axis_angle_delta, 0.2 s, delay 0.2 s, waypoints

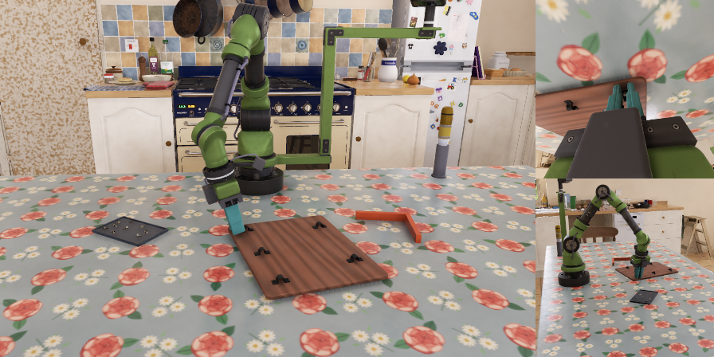R 346 -66 25, -6 25 -97, -98 -22 0, 12. Camera 1259 -83 433, -95 9 -31, 9 100 1

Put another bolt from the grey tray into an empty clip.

position: 0.0 0.0 1.0; rotation: -0.46 0.18 -0.87 0.2
